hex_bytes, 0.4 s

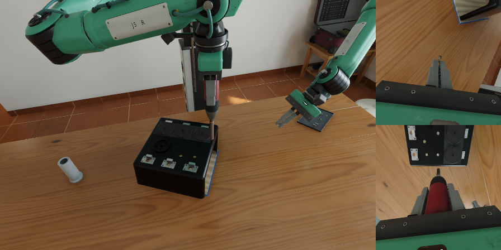R 34 292 426, 0 100 0, 10 0 99, 36. L 297 529 560, -67 73 -11, -59 -44 68, 2. Camera 624, -5 67 74, 100 8 0

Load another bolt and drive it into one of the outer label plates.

5828F57C5800800800FF1BE591BA25612B29B73FFF
